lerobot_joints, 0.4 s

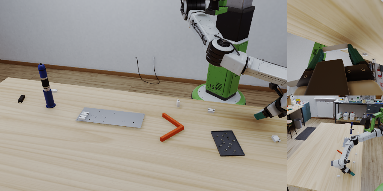R joints -53 75 -95 65 114 -101 35, 368 496 51, -33 -58 -74, 94 -19 -27, 80. Torso joints 380. Base. Camera 1394 840 721, -55 -64 -53, -76 65 0
{"j1.pos": -52.6, "j2.pos": 75.4, "j3.pos": -95.2, "j4.pos": 65.0, "j5.pos": 114.4, "j6.pos": -101.4, "j7.pos": 35.2, "grip.pos": 86, "t1.pos": 380.1, "forward.pos": 0.0, "left.pos": 0.0, "turn_left.pos": 0.0}

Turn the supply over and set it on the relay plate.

{"j1.pos": -41.7, "j2.pos": 72.9, "j3.pos": -89.6, "j4.pos": 78.7, "j5.pos": 112.0, "j6.pos": -94.8, "j7.pos": 9.8, "grip.pos": 76, "t1.pos": 377.8, "forward.pos": 0.0, "left.pos": 0.0, "turn_left.pos": 0.0}
